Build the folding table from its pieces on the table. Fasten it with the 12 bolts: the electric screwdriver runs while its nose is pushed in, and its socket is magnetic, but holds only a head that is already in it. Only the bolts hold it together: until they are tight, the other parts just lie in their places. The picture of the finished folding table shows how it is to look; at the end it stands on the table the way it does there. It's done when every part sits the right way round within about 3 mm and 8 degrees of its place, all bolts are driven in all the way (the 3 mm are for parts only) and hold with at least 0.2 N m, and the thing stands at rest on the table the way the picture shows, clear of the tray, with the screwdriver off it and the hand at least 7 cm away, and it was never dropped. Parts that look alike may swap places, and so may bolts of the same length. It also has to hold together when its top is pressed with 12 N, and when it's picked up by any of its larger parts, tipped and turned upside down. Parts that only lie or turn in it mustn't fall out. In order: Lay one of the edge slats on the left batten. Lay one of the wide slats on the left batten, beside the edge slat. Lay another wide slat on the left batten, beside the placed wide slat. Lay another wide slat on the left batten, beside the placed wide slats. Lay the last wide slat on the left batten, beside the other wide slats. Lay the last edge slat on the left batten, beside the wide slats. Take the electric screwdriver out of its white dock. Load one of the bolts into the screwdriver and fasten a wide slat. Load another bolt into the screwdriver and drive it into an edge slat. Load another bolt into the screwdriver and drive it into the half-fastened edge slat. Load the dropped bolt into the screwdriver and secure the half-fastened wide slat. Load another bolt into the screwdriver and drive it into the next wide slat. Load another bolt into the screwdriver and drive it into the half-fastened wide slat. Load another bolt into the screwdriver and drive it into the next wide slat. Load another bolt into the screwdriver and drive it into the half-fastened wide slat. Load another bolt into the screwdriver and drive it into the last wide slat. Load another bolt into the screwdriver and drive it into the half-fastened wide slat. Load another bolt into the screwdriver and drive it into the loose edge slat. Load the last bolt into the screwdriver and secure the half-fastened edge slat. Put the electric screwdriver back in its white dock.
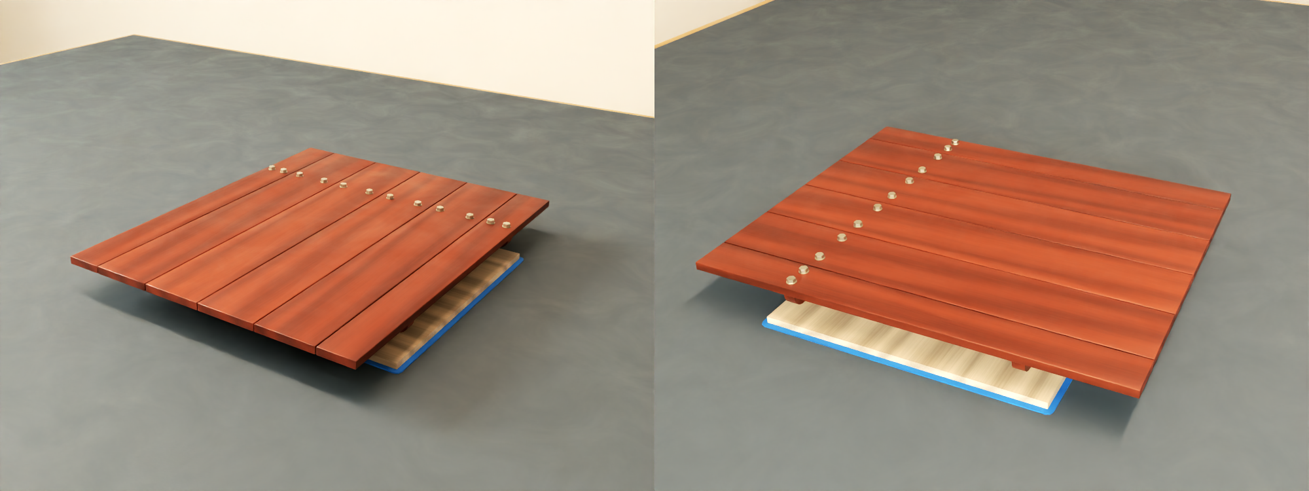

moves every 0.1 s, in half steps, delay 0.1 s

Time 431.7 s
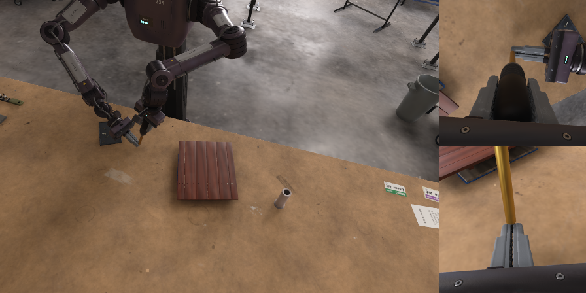C551 R443756449574547452446500416001e353673525 L454716442472595516425468558033e532629474

L496498502489530505500
L495498504490530507500
L496498506490528507500
L496498506490528507500e496490500
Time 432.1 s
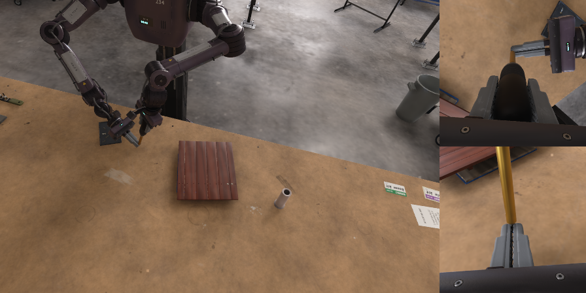C551 R443755449574547452446500416001e352673525 L453716442473595516444471578033e531627474

L498498505491530509500
L501498506491530509500
L503500505491530509500
L501500502489540510500
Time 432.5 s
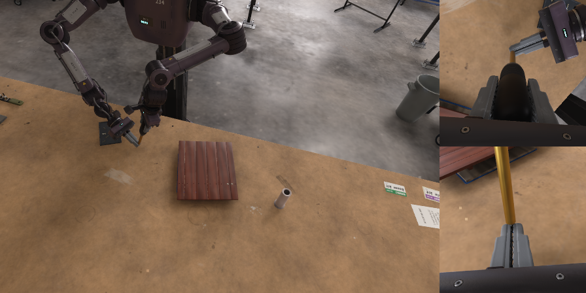C551 R443755449574547452446500416001e353673525 L454716443472595516465474590033e532625474

L498502501485552511500
L496502502482562513500e484486499
L499502503478572515500
L499500503475576514500
